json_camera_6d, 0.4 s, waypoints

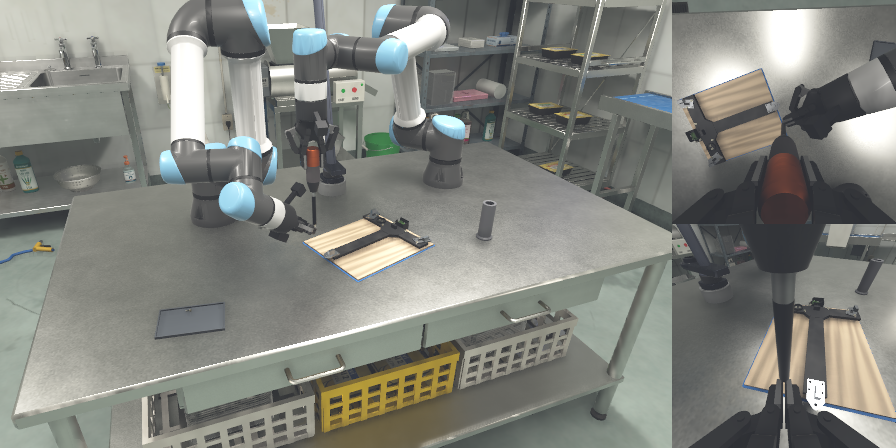R -73 11 1246, 52 22 83, 77 31 -56, 2. L -58 -163 1172, 0 89 46, -95 15 -28, 35. Camera 700, 0 -88 -48
{"right": {"position": [-0.073, 0.011, 1.246], "rotation": [0.380, -0.925, 0.013, 0.766, 0.307, -0.565], "gripper": 0.002}, "left": {"position": [-0.058, -0.163, 1.172], "rotation": [0.311, 0.435, -0.845, -0.950, 0.146, -0.275], "gripper": 0.035}}

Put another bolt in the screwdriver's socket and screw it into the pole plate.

{"right": {"position": [-0.073, 0.010, 1.246], "rotation": [0.378, -0.926, 0.009, 0.766, 0.307, -0.565], "gripper": 0.000}, "left": {"position": [-0.058, -0.162, 1.172], "rotation": [0.347, 0.428, -0.834, -0.938, 0.164, -0.306], "gripper": 0.000}}
